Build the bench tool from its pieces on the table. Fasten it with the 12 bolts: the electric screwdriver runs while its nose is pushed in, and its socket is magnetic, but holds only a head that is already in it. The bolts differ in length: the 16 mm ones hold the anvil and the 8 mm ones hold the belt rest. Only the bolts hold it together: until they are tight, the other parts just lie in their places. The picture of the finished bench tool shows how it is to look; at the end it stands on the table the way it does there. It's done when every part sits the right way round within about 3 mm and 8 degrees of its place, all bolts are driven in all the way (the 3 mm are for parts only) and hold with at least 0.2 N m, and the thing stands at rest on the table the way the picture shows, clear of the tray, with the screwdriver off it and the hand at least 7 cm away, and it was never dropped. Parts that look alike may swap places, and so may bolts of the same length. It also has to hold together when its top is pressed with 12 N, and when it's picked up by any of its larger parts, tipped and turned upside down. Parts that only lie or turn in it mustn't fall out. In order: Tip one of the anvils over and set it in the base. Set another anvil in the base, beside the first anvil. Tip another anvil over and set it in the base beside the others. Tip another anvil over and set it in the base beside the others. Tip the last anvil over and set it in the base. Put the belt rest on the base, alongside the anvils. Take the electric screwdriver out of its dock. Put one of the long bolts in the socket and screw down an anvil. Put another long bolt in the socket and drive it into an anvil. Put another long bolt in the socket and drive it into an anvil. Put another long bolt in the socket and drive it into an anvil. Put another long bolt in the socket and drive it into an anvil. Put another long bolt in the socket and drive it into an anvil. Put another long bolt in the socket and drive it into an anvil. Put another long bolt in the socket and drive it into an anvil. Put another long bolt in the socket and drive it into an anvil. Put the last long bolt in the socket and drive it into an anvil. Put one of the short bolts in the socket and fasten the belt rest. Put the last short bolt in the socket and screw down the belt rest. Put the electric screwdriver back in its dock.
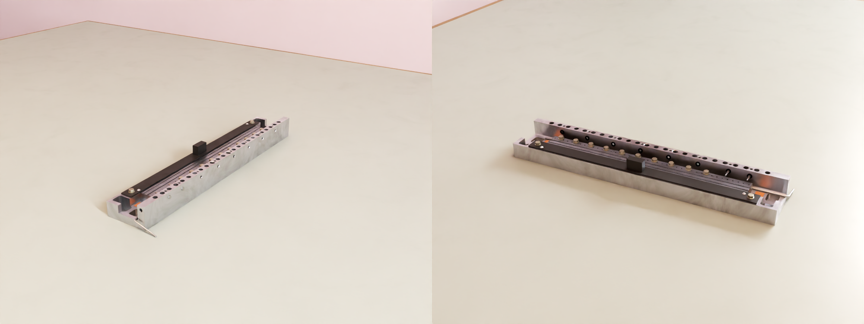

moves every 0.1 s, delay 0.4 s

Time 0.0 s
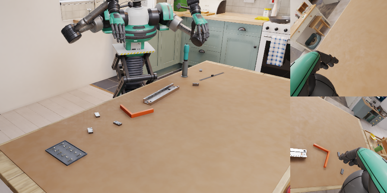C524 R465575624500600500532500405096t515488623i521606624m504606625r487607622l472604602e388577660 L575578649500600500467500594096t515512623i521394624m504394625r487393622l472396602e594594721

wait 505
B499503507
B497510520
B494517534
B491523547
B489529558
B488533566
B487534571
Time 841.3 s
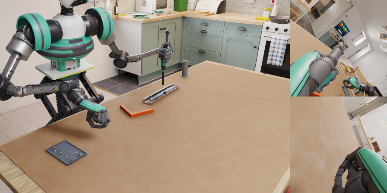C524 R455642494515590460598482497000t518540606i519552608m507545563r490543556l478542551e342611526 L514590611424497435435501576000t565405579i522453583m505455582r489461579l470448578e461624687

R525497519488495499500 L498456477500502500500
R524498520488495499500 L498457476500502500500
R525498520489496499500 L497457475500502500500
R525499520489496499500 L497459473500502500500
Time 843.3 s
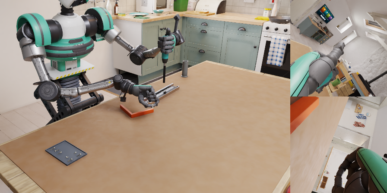C524 R512635534541532415591494542000t518540606i519552608m507545563r490543556l478542551e388623548 L508564540410495456456502590000t565405579i522453582m505455582r489461579l470448578e490605641

R507489506497498500500
R502491502499499500500
R500496500
hold
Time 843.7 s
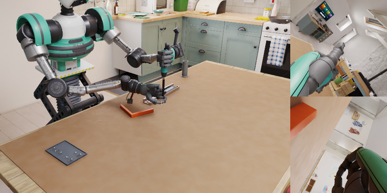C524 R521633541547519414588500547000t518540606i519552608m507545563r490543556l478542551e395621551 L507574536410495457457502590000t565405579i522453582m505455582r489461579l470448578e487607638

hold
hold
hold
hold
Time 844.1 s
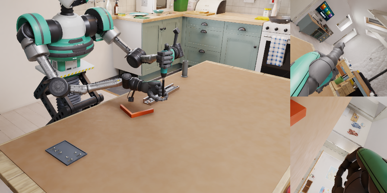C524 R521631541547519414588500548000t518540606i519552608m507545563r490543556l478542551e396620551 L507574536410495457457502590000t565405579i522453582m505455582r489461579l470448578e487607638

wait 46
Ri503486491
hold
R500499500500501500500
R500500500500503500500t503517488
R500500500500505500500e505497503
R500500501500506500500
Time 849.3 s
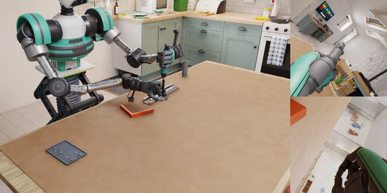C524 R521631541547519414588500548000t518540606i519552608m507545563r490543556l478542551e396620551 L507574536410495457457502590000t565405579i522453582m505455582r489461579l470448578e487607638

R500499500500506499500e508495502
R499500500500505500500
R500498499500503500500e505496499
R500499500500502500500
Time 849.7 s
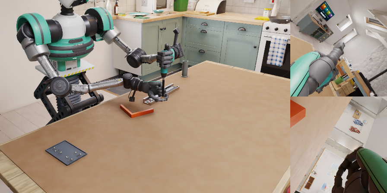C524 R521631541540519411591500541000t518540606i519552608m507545563r490543556l478542551e398619553 L507574536410495457457502590000t565405579i522453582m505455582r489461579l470448578e487607638

hold
hold
hold
hold
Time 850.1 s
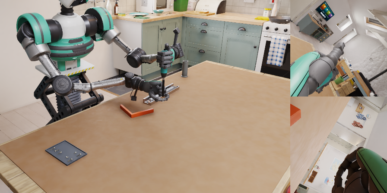C524 R521631540536519409593499537000t518540606i519552608m507545563r490543556l478542551e400618553 L507574536410495457457502590000t565405579i522453582m505455582r489461579l470448578e487607638

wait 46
R499498500
R499497500500502500500e503496496
R499496500500503500500
R500495501500503500500e505495496
R499496502
R497496500
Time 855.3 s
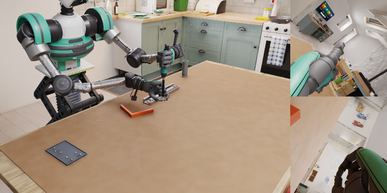C524 R521631540536519409593499537000t518540606i519552608m507545563r490543556l478542551e400617552 L507574536410495457457502590000t565405579i522453582m505455582r489461579l470448578e487607638

R498497500
R500498499e502495496
R502498500
R502498500e504493495
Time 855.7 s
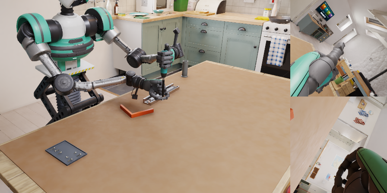C524 R521629541533519408594499533000t518540606i519552608m507545563r490543556l478542551e401616551 L507574536410495457457502590000t565405579i522453582m505455582r489461579l470448578e487607638

R501499501
R500499501
R498500501
R497499500
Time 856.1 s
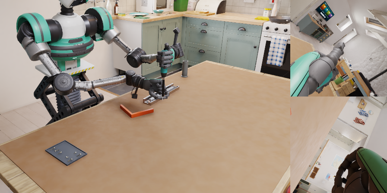C524 R521629541533519408594499533000t518540606i519552608m507545563r490543556l478542551e403614550 L507574536410496457457502590000t565405579i522453582m505455582r489461579l470448578e487607638

hold
R500499499
R501499500 L500499500
hold
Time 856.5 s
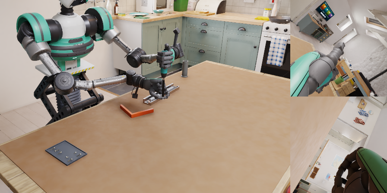C524 R521628541533519408594499534000t518540606i519552608m507545563r490543556l478542551e402614549 L507574536410495457457502590000t565405579i522453582m505455582r489461579l470448578e487607638

R499498501
R499497500
hold
R500498500
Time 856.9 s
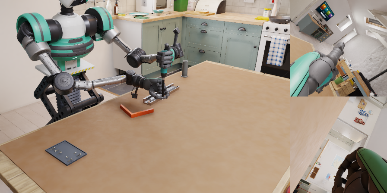C524 R521628540533519408594500533000t518540606i519552608m507545563r490543556l478542551e403614549 L507574536410495457457502590000t565405579i522453582m505455582r489461579l470448578e487607638

hold
hold
hold
hold
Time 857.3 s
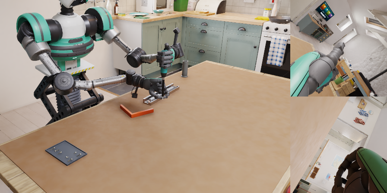C524 R521628540533519408594500533000t519540606i519552608m507545563r490543556l478542551e403614549 L507574536410496457457502590000t565405579i522453582m505455582r489461579l471448578e487607638

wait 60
Rt502517487
hold
hold
hold
hold
hold
hold
hold
hold
hold
hold
hold
hold
hold
Rt501514490i502489493
Rt501506497i501495498
Rt500499500i500501500
hold
Rt500498500i500502500
Rt500497500i500503500
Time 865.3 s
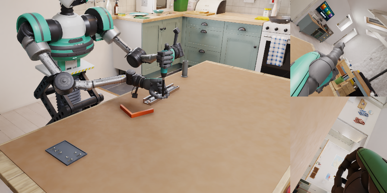C524 R521628540533519408594499533000t519540606i520552608m507545563r490543556l478542551e403614549 L507574536410496457457502590000t565405579i522453582m505455582r489461579l471448578e487607638

Rt500495500i499506500m500500501r500500501l500500501
Rt499497500m500499505r500498503l500498503
Rt499499500m500498507r500499503l501498505
Rm500499507r500498506l501499503
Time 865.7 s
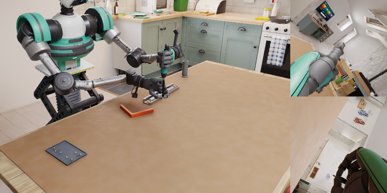C524 R521628540533519408594499533000t519538607i519554608m507545563r490543556l478542551e403614549 L507575536410496457457502590000t565405579i522453582m505455582r489461579l470448578e487607638

Rm500500506r500499504l501498503
Rt499500500r500500503l501498503
R499500501r500500502
R499501504r500500502l500500502
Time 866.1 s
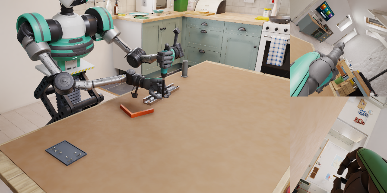C524 R521628540533519408594499533001t518535606i518559608m507543570r490541560l478540555e403614549 L507574536410495457457502590000t565405579i522453582m505455582r489461579l470448578e487607638

R498501508m499500501r500500502
R496501512r500500502
R493500514l500501501
R488500506503502498500
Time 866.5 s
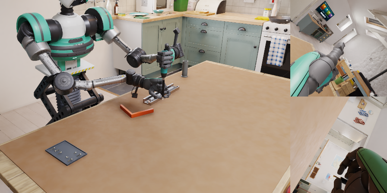C524 R521628541533519408594499533001t517535606i518559608m507543573r490541564l479538558e403614549 L507574536410495457457502590000t565405579i522453582m505455582r489461579l470448578e487607638

R482501494506505497500 L499499501
R474503483509507496500e481509490 L500502508
R467504477512509494500 L501505518
R464505475514511493500 L501508531
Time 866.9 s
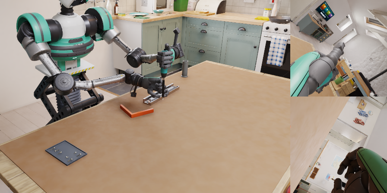C524 R518629545532520408595498533001t517535606i518559608m506543574r490541566l478539559e401616550 L507574536410495457457502590000t565405579i522453582m505455582r489461579l470448578e487607638

R463504476514511493500 L500508542
R463504476514511493500 L500508548
R463504476514511494500e471507492 L500508550
R463505476514511494500 L501509550
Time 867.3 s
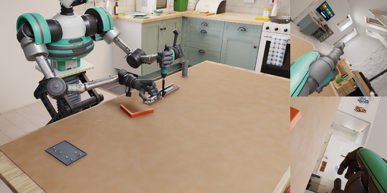C524 R502631535522537410597484517001t517535606i518559608m506543574r490541566l478539560e390621546 L507577545410496457457502590000t565405579i522453582m505455582r489461579l470448578e486610644

R463506475513511493500 L502510550e492506538
R462507476513512493500 L502511549
R462505477514511494500 L502512547
R462504477514511494500 L502511547
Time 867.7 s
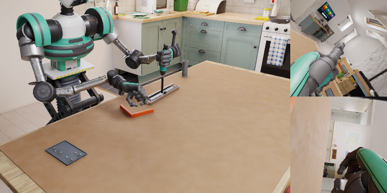C524 R488634526514552415597474500001t517535606i518559608m506543574r490541566l478539560e377624543 L507581564410496456456502590000t565405579i522453582m505455582r489461579l470448578e482616661

R462504475514511494500 L502510548
R463504474514511494500e470497495 L502510548
R464504474514511493500 L502510547
R464504473514511493500 L502510545
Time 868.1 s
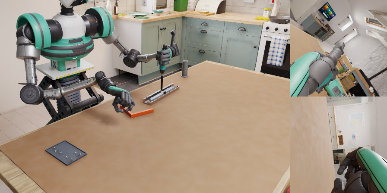C524 R469637515506569428591466475001t517535606i518559608m506543574r490541566l478539560e363626542 L509586587410496456456502590000t565405579i522453582m505455582r489461579l470448578e477618675

R464505473514511494500 L502511541
R463506473513511494500 L502514527
R462507474513511494500e469489498 L501516511
R462507475514511494500 L500511501
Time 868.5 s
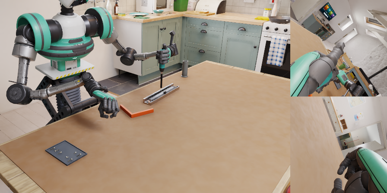C524 R455640505504581442583465457001t517535606i518559608m506543574r490541566l478539560e349624540 L509591605410496456456502590000t565405579i522453582m505455582r489461579l470448578e471618686

R463506475514510494500 L500504499
R463507475514510494500
R463506475514511493500
R463506475514511493500
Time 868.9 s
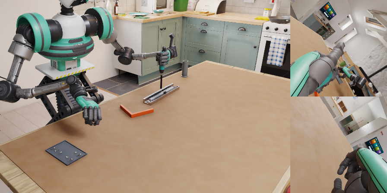C524 R437643493505592462570469435001t517535606i518559608m506543574r490541566l478539560e335620540 L510597612410495457457502590000t565405579i522453582m505455582r489461579l471448578e468618689

R462506476514511494500
R461507476513510494500
R462509477512509495500
R471513483508506497500
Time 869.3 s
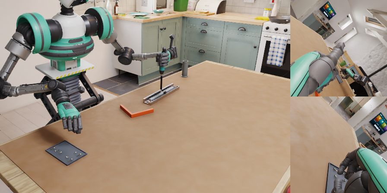C524 R424646484509597479557477421001t517535606i518559608m506543574r490541566l478539560e324615541 L510597612410495457457502590000t565405579i522453582m505455582r489461579l471448578e468618689

R483516490
R493511496e496498501
R498504499
hold
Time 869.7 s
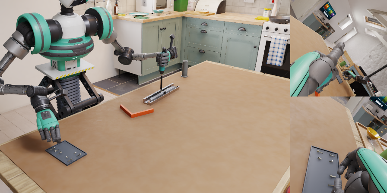C524 R409650476515599494546488412001t517535606i518559608m506543574r490541566l478539560e317611544 L510597612410495457457502590000t565405579i522453582m505455582r489461579l470448578e468618689

hold
hold
hold
hold
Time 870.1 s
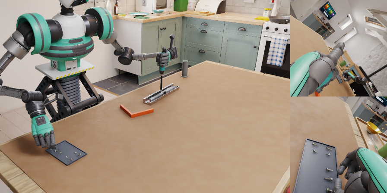C524 R407654475515599494545488412001t517535606i518559608m506543574r490541566l478539560e316610544 L510597612410495457457502590000t565405579i522453582m505455582r489461579l471448578e468619689

hold
hold
hold
hold
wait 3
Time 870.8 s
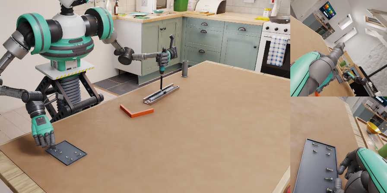C524 R407654475515599494545488412001t517535606i518559608m506543574r490541566l478539560e316611544 L510597612410495457457502590000t565405579i522453582m505455582r489461579l471448578e468619689

hold
hold
hold
hold
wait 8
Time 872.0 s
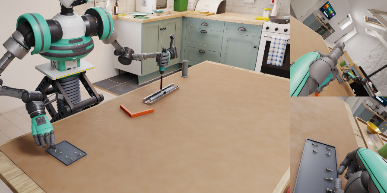C524 R407654475515599494545488412001t517535606i518559608m506543574r490541566l478539560e316611544 L510597612410495457457502590000t565405579i522453582m505455582r489461579l470448578e468619689

hold
hold
hold
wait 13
L499500501
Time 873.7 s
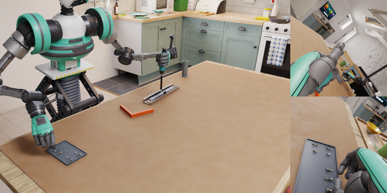C524 R407654475515599494545488412001t517535606i518559608m506543574r490541566l478539560e316611544 L510597612410495457457502590000t565405579i522453582m505455582r489461579l471448578e468619689

L497501501
L497502501
L498502501
L499502501
L500503501
L500503500
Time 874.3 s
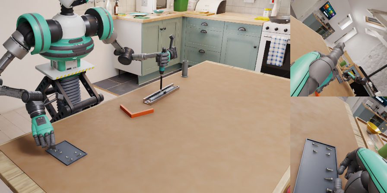C524 R407654475515599494545488412001t517535606i518559608m506543574r490541566l478539560e316611544 L509597612410495457457502590000t565405579i522453582m505455582r489461579l471448578e467619689

L499502500
L499502501
L499502501
L499502500
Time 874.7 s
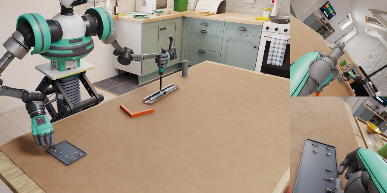C524 R407654475515599494545488412001t517535606i518559608m506543574r490541566l478539560e316611544 L509599612410495457457502590000t565405579i522453582m505455582r489461579l471448578e467619689

L499502500
L499503500
L500503500
L500502500
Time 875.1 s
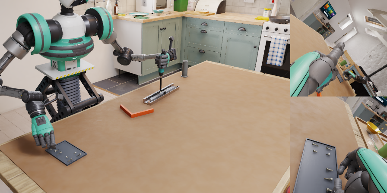C524 R407654475515599494545488412001t517535606i518559608m506543574r490541566l478539560e316611544 L509600613410495457457502590000t565405579i522453582m505455582r489461579l470448578e467619689

L499499500
hold
hold
hold
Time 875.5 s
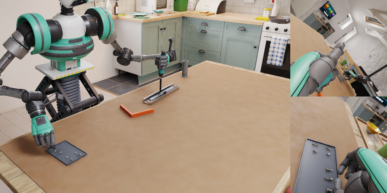C524 R407653475515599494545488412001t517535606i518559608m506543574r490541566l478539560e316610544 L509601612410496457457503590000t565405579i522453582m505455582r489461579l471448578e466620689

hold
hold
hold
hold
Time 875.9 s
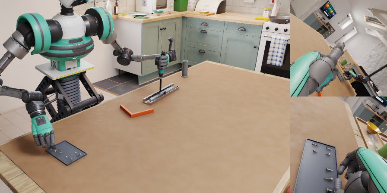C524 R407654475515599494545488412001t517535606i518559608m506543574r490541566l478539560e316611544 L509601612410496457457502590000t565405579i522453582m505455582r489461579l471448578e466620689

hold
hold
L500500501
L500502501
L500503500
L500504500
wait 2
